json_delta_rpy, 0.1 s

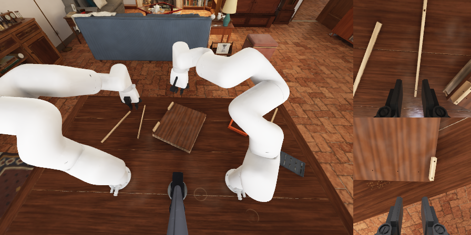R 540 3 234, 1 1 -100, 39 92 1, 26. L 461 298 162, -1 0 -100, 7 -100 0, 27. Camera -87 2 799, 59 2 -81, 3 -100 0

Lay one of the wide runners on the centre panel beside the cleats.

{"right": {"position": {"x": -8.4, "y": -19.7, "z": 9.8}, "rotation": {"roll": -0.1, "pitch": 0.1, "yaw": 0.7}}, "left": {"position": {"x": 10.3, "y": -5.0, "z": -12.3}, "rotation": {"roll": 0.1, "pitch": 0.0, "yaw": -0.8}, "grip": 0.29}}
